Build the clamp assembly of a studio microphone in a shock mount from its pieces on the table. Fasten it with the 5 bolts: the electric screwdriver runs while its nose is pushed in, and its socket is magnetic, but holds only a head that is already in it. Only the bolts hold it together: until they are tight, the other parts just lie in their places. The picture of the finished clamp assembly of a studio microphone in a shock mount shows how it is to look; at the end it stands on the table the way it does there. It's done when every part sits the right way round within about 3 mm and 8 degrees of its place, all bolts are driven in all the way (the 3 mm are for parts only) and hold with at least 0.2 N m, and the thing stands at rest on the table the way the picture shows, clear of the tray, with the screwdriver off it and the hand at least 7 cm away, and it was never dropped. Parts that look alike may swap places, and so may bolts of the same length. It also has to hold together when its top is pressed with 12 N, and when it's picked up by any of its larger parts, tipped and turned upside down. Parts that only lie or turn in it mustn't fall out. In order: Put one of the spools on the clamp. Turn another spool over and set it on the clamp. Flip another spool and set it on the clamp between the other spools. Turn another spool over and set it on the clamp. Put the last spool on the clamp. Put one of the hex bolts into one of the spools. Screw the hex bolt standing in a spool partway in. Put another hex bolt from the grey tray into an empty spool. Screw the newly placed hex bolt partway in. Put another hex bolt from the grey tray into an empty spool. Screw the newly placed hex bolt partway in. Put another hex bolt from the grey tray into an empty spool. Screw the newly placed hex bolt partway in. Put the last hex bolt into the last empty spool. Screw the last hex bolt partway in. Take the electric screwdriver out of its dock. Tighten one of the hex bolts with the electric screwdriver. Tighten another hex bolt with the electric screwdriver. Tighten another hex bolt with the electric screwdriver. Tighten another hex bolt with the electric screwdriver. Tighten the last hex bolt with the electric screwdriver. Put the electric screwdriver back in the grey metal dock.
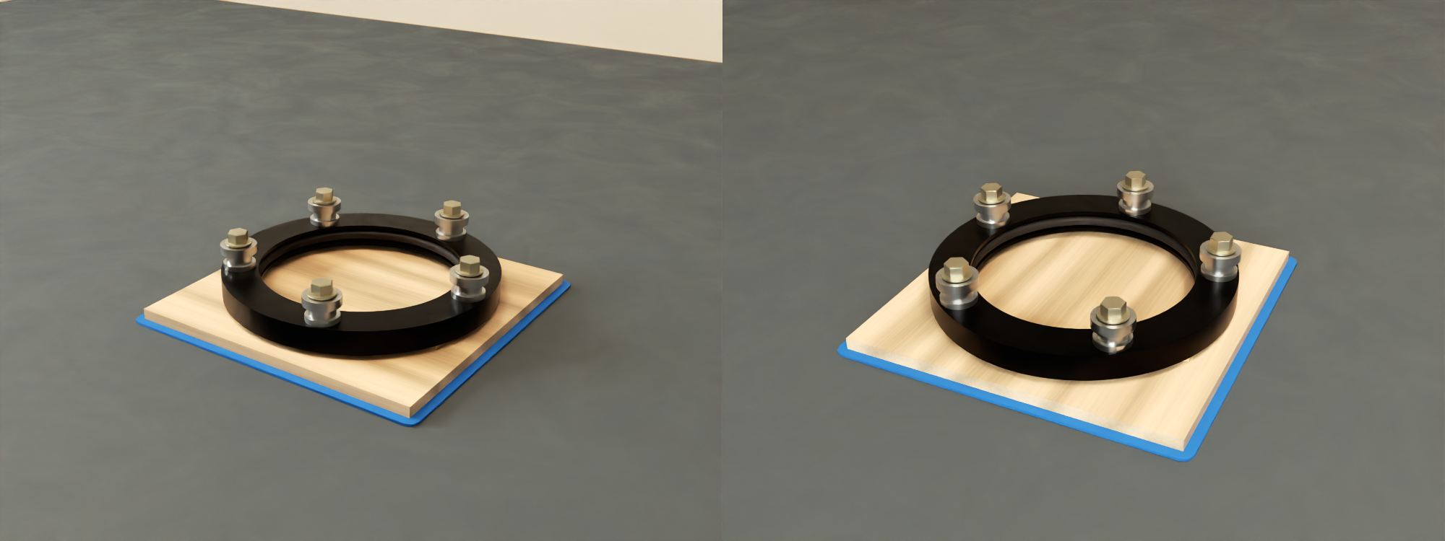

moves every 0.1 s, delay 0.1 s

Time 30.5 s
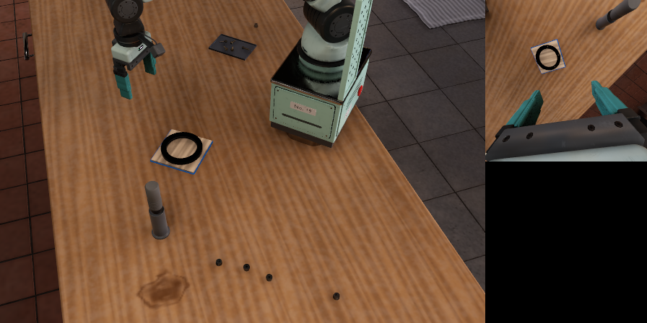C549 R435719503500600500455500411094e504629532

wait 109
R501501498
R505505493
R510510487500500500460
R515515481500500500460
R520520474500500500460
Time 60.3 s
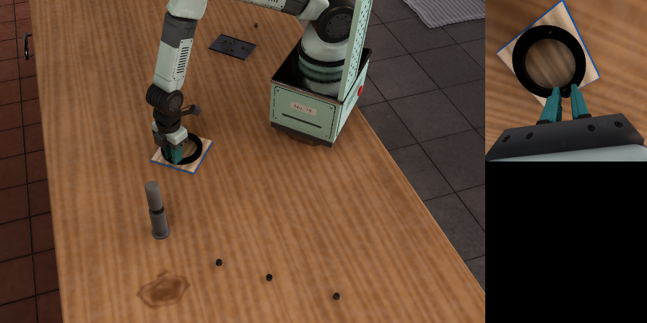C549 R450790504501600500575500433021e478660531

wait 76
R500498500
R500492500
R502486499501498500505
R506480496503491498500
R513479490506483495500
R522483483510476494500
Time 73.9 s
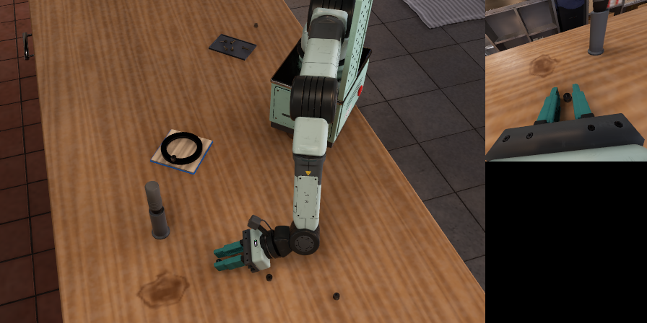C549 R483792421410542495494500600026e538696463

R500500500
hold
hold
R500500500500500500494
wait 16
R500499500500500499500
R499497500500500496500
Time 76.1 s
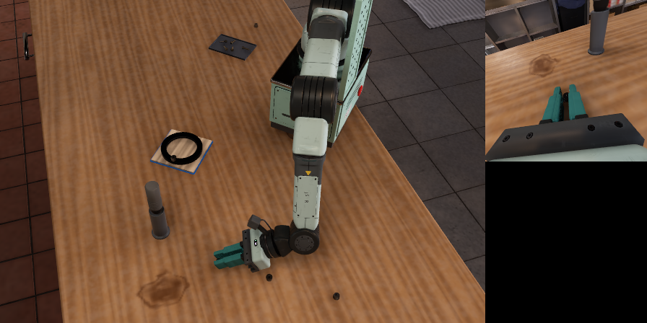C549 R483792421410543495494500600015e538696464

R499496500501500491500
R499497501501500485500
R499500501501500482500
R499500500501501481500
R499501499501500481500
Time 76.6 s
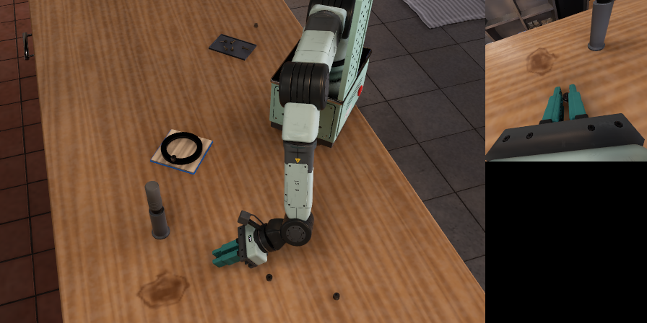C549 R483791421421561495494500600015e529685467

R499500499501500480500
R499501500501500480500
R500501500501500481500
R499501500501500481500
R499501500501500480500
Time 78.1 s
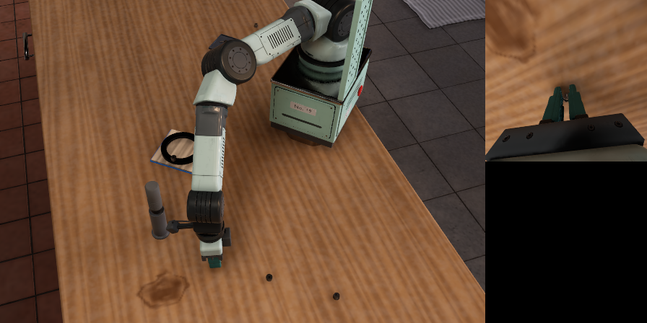C549 R483794421515599501494500600015e490698491

R500504501500500491514
R500502501500500496511
hold
hold
hold
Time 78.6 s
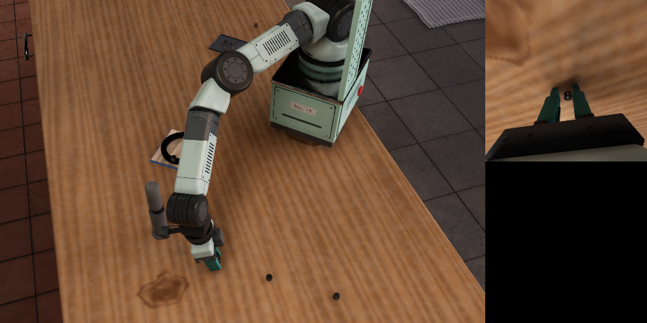C549 R483795421522597501494500600026e490703491

hold
hold
hold
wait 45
R500499500500500504500
R500497500500500509500
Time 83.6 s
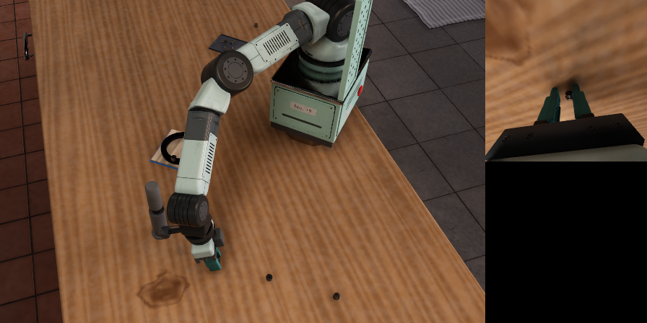C549 R483795421522598501494500600026e490702491

R500496500499501514500
R500497501499501517500
R500497501499501520500
R500497501499501520500
R499497501499501520500
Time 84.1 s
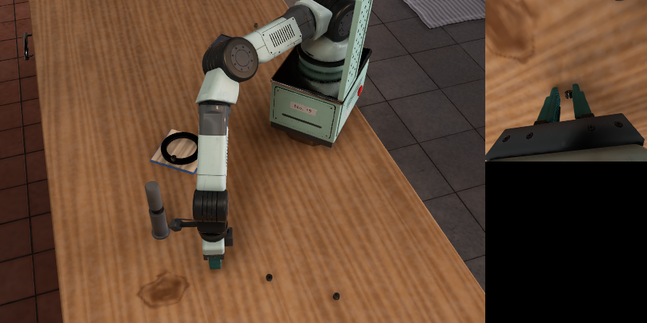C549 R483793421490599500496500600026e495687487

R500498501499500520500
R501498500500500520500
R501499501500501520500e532491479
R501499501500501520500
R500499500499501520500
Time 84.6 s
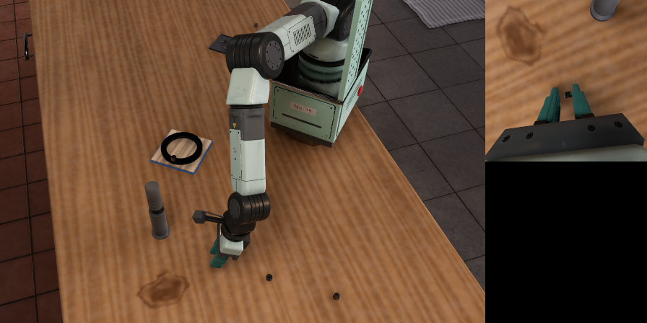C549 R483793422456590499497499600026e511679477

R500499500499501520500
R501499501500501520500
R501499501500501520500
R501499501500501521500
R501499501500501521500
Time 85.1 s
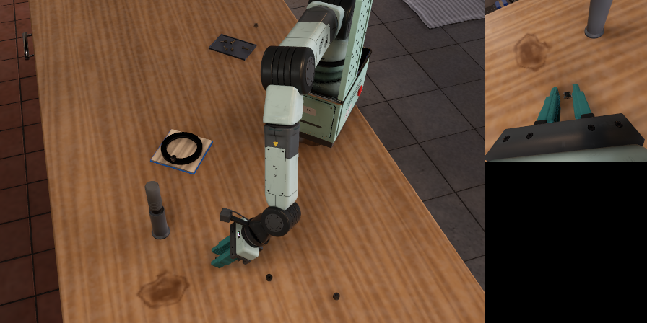C549 R483792422429571499499500600026e528684468

R502499500500501520500
R501501500500501516500
R500503501500500512500
R500502501500500507500
hold
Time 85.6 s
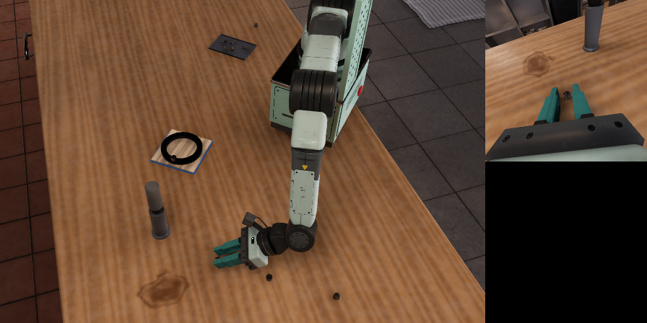C549 R483793422412548500500500600026e539694463

hold
R500501500500500500484
hold
hold
hold
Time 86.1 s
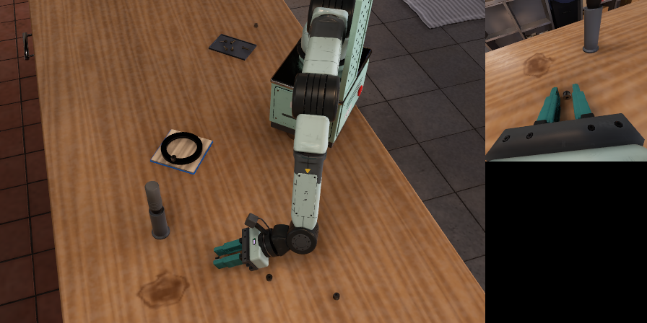C549 R483793422412547500500500600018e539694463

hold
hold
R500500500500500500494
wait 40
R500495500500501499500
R500488501500502499500
R498481506500505496500
R495476514500510492500
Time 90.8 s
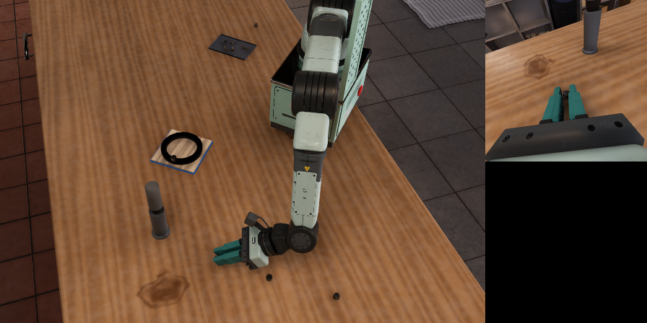C549 R483789423412548502502500600015e538690464

R491476526499514488500
R488479537498517485500
R485486545497519484500
R484494549496520484500
R485499550494520484500
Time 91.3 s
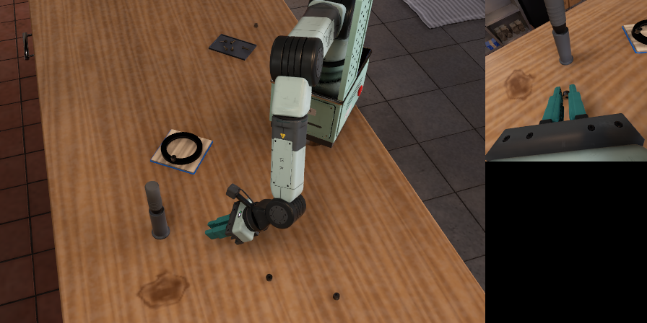C549 R477779440429568521529500596015e522671474

R485500552493521484500
R485501551492520485500
R483502552491520485500
R484501552490520486500
R485501551489520486500
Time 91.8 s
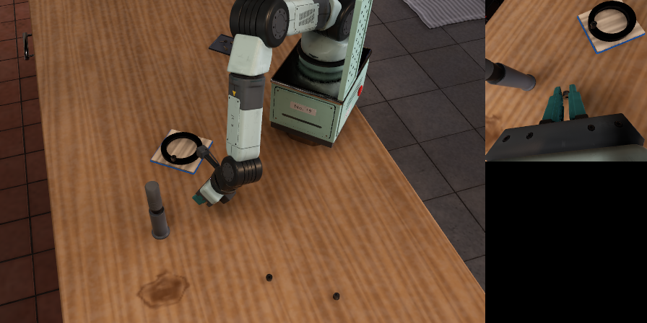C549 R469780466460587530561500579015e502659493

R487501550488520487500
R486500551488520489500
R485500551487520490500
R486500549486519491500
R486500549485519492500
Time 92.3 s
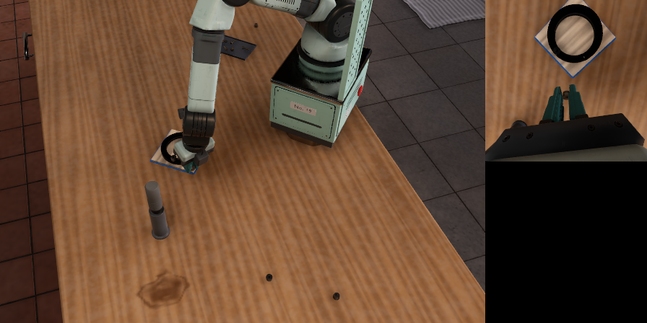C549 R462780492488598518585500553015e487652521

R486499550485520493500
R485500551484520493500
R486501549484519494500
R486503545485518496500
R488506542486516498500
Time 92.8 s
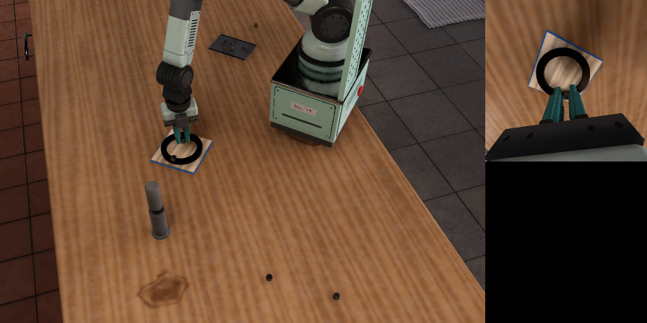C549 R455780518502600492598500521015e480652559

R491511533488514499500
R493516523490511499500
R496517511494507500500
R498516505497504500500
R500510500
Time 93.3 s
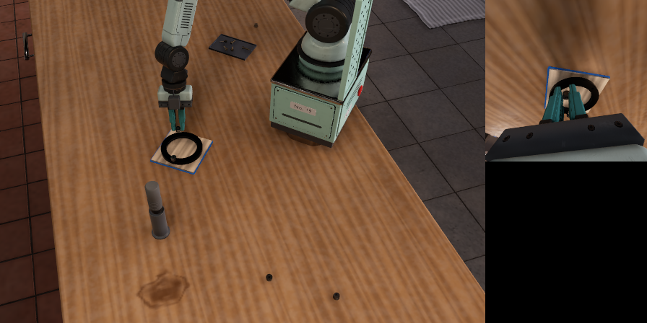C549 R451787530500597475600500501015e479661577

R500504500
hold
hold
R500500500
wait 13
R500501500
R499503501
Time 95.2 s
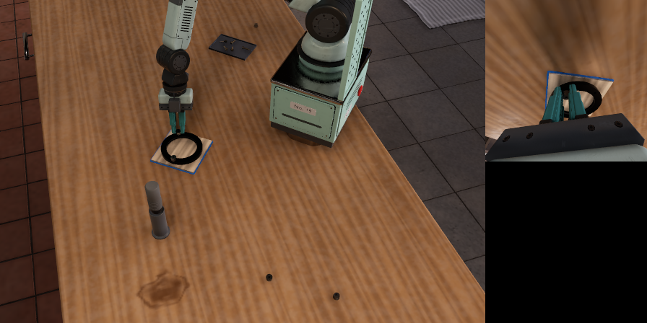C549 R451789530500597475600500500015e478662577

R499504501
R500503501
R500502500500500500514
R500501500500500500506
hold
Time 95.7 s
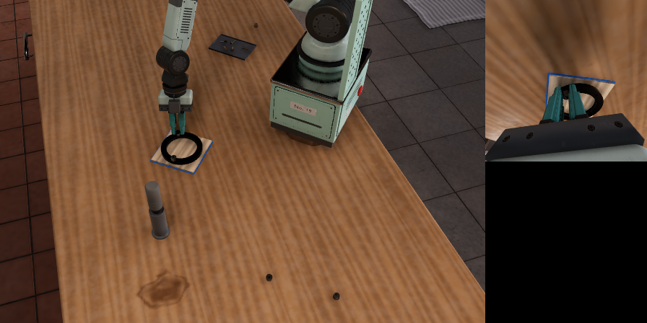C549 R451790530500597475600500500023e477663577

hold
hold
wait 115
R500495500
R501488500500500500505
R503483505502502500500
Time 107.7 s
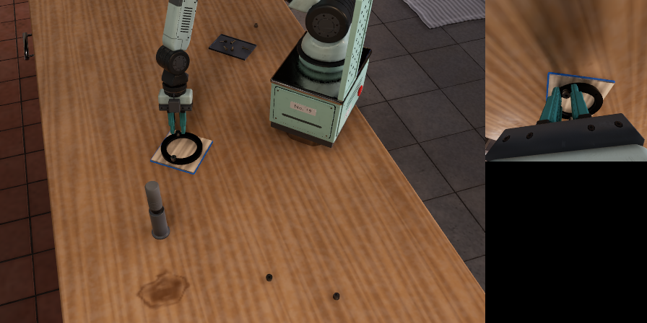C549 R451788530500597475600500500021e478661577

R505481511505504500500
R510484523508507500500
R515489534509509499500
R519495544511511498500
R521498550513512498500
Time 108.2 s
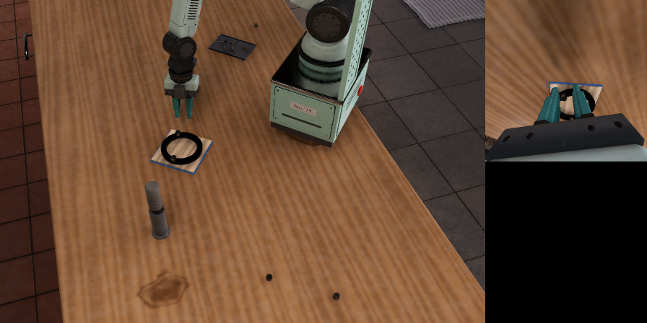C549 R457781544499599488599500487026e485648572

R523498552514513498500
R523498551513513497500
R523498552513513496500
R522498552513513495500
R522498553513513494500
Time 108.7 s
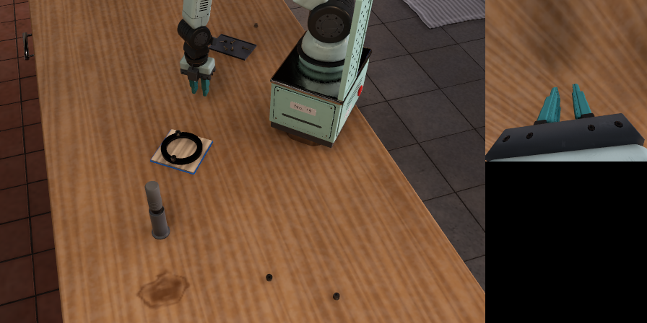C549 R469780571504599511593500464026e487643564

R521498553513513494500
R521498551512512494500
R521498551512512493500
R522498552512513493500
R523497552512513492500
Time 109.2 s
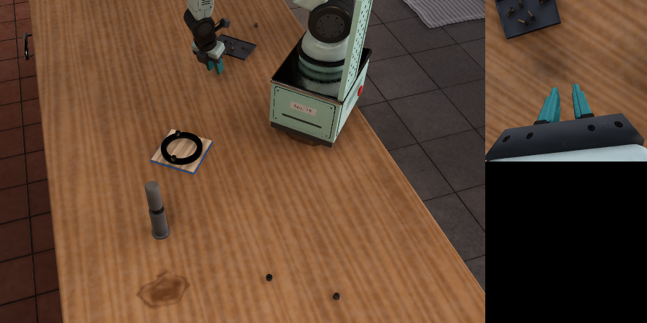C549 R480779598520594529583500444026e485646567

R523497551511513492500
R522498550510512491500
R521499550510512491500
R520500550510513491500
R521501550509513490500
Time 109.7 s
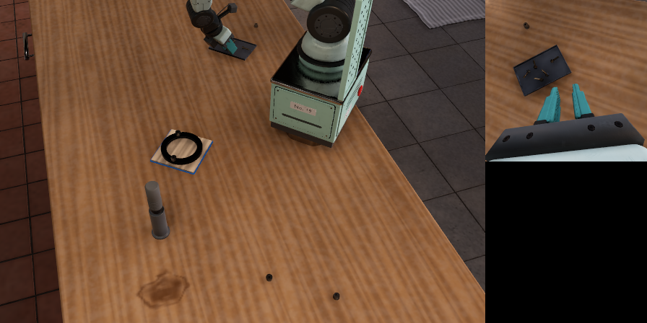C549 R491778624542583538567500426026e482654576

R522501549509513489500
R522501549508512489500
R523500550508512489500
R522499550507512489500
R521499551507512489500
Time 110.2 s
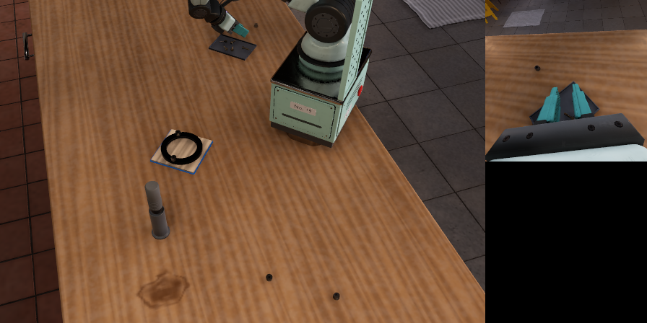C549 R503778653567565535547499412026e481668591

R521500550506513488500
R520501547505512488500
R517506543505511489500
R514513538504509490500
R511518528503507492500
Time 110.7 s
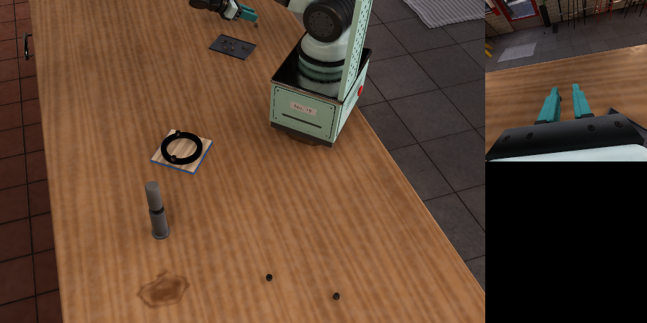C549 R512781675584548524528499404026e485691608

R508520519502506494500
R503518510502504496500
R502515503501502497500
R500509500
R500503500
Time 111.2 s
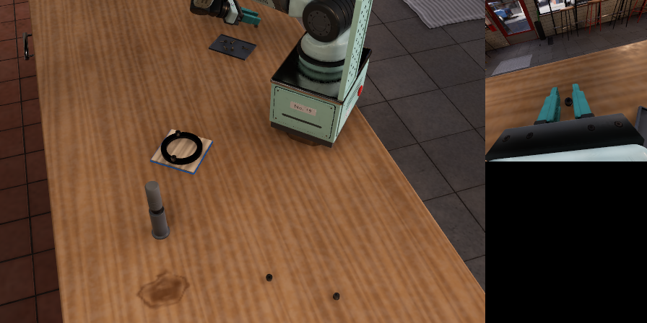C549 R514789678588542521523500403026e489708613

hold
hold
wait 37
R500502500
R500506500
R501508500
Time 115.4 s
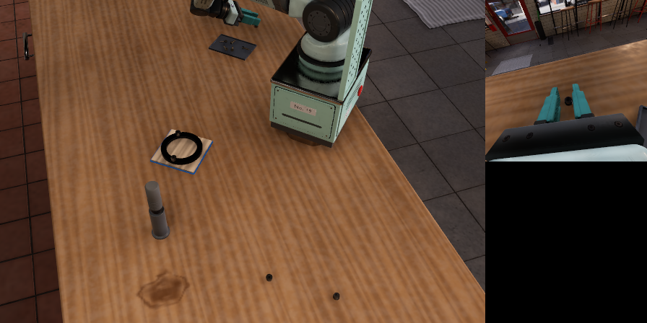C549 R514789678588542521523500403026e489708613

R501508500
R500505500
R500504500
R500502500500500500484
R500501500
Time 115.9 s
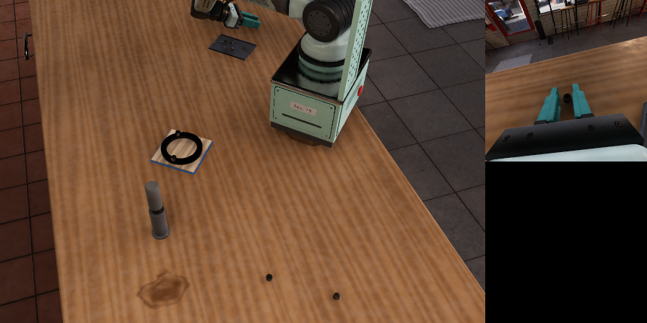C549 R514792678588542521523500403026e490711614

hold
hold
hold
hold
R500500500500500500495
R500500500500500500504
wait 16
R500498500500500503500
R500496500499500506500
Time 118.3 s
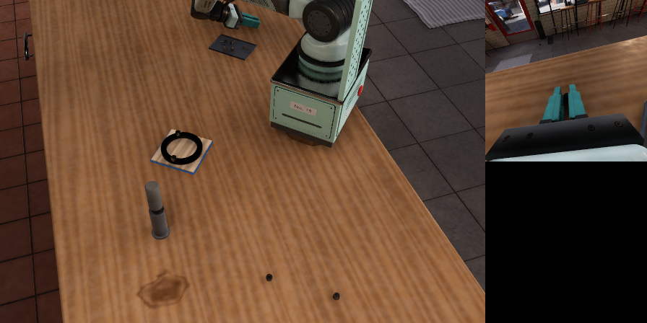C549 R514792678588543521523500403015e489710614

R501497500497500511500
R501499500496500516500
R501499501496500518500
R501499501495500519500
R501500500495500518500
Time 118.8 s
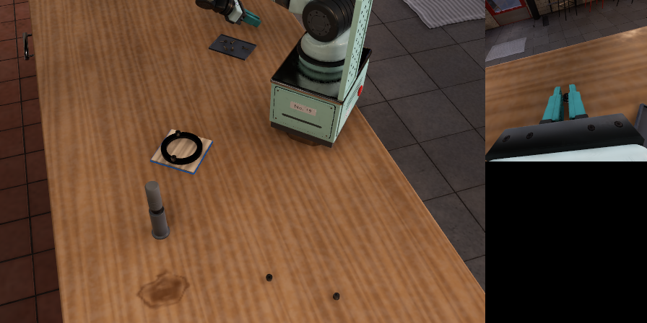C549 R514791679575563518523500403015e493692618

R501500500496501518500
R500501500496500519500
R500501500495500519500
R500502500495500519500
R501502500496500518500
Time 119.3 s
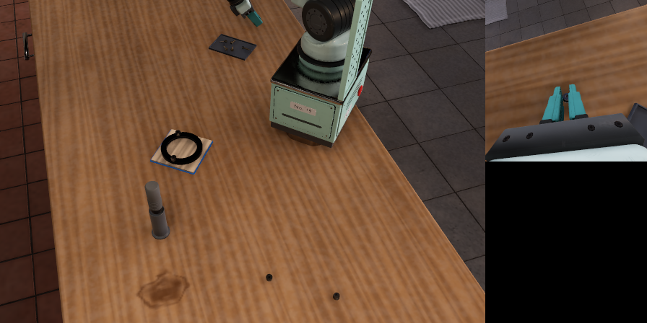C549 R514792678547587511523500403015e505677624

R501501500496500519500
R500501500495500519500
R500501500495500519500
R500502500495500518500
R499502500496500518500
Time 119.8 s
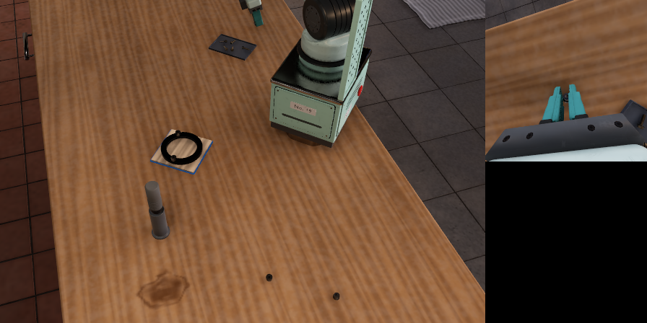C549 R515793678519598504523500403015e525669633

R500503500496500519500
R500503500496500519500
R500503500495500518500
R499504499496500515500
R500503500497500511515
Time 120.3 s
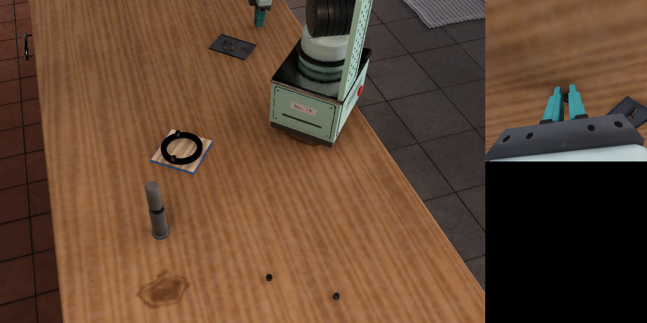C549 R514794678487599497523500403015e550671640

R500503500499500506511
R500501500
hold
hold
hold
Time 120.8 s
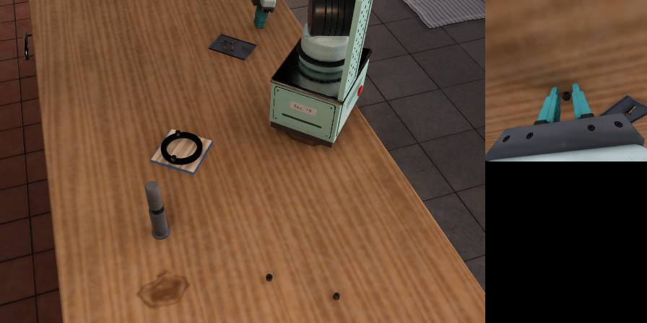C549 R514795678480598495523500403026e555672641

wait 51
R500499500500500498500
R500498500501501494500
R500496500503501489500
R500497500504501485500
R500497500504501482500
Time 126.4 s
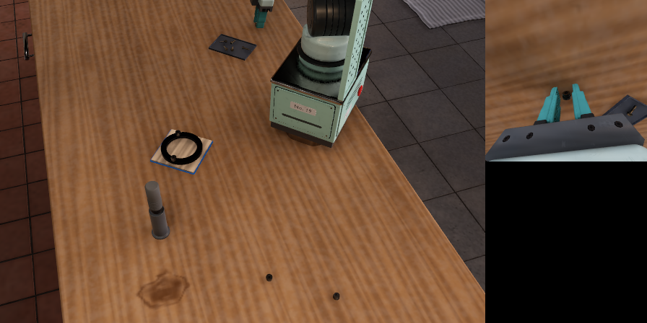C549 R514794678490600498523500403026e543669638

R500498500504502480500
R500498500504502480500
R499498500504501480500
R500498501504501480500
R499498500504501480500
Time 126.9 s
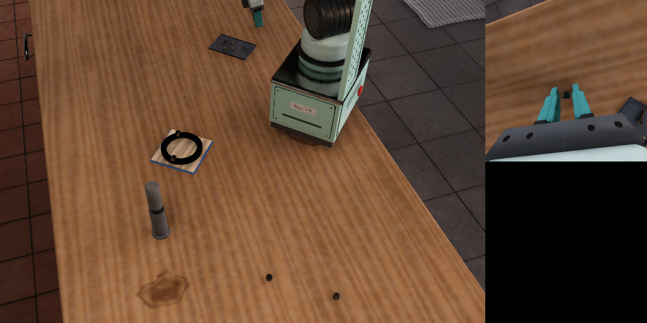C549 R514793678524597505520500402026e517671630

R500498500504502480500
R500499500504502480500
R499500500504501480500
R499499500503501480500
R499499499503501480500
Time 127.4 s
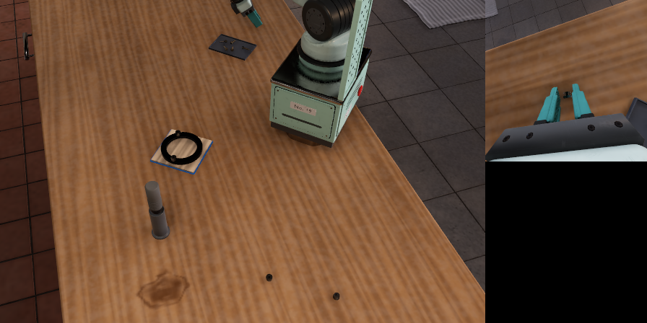C549 R514792679557582510517500402026e499684622

R499499499503501480500
R499500500504502481500
R500501500503502481500
R500502499503501482500
R500503499502501485500
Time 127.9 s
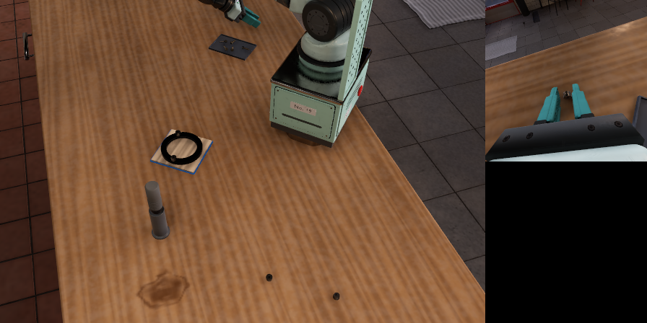C549 R514792678581557512514500401026e492705617

R500503500501501491500
R500502500500500496500
hold
R500500500
R501500500500500500484
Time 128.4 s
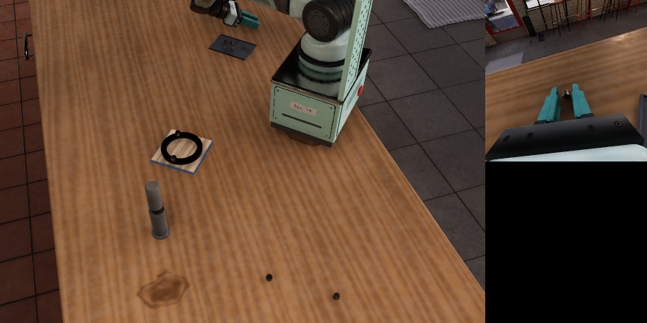C549 R513793678587547512514500401026e492712617

hold
hold
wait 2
R500500501500500500494
hold
R500500500
